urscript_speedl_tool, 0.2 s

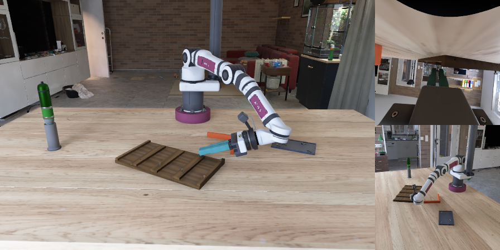R 50 373 784, -94 31 14, -14 1 -99, 6. Camera 410, 0 34 94, 100 0 0

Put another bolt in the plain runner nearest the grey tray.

speedl(in_tool([0.009, 0.000, 0.003, 0.00, 0.00, 0.00]), a=5)
rq_move(238)
